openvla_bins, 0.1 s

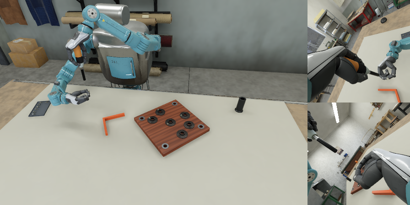R -344 -55 1027, 89 -40 19, 41 56 -72, 0, tips 18 40 106, 19 54 107, 6 45 64. L -352 -190 893, 6 83 56, 71 -42 56, 20, tips 16 -22 125, 25 -60 126, 6 -56 125. Base. Camera 1550, -3 -78 -63

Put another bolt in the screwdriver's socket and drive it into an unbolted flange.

128 128 128 128 128 128 2 128 128 128 128 128 128 128 128 128 128 128 128 128 128 128 15 127 128 128 128 128 128 128 128 128 128 128 128
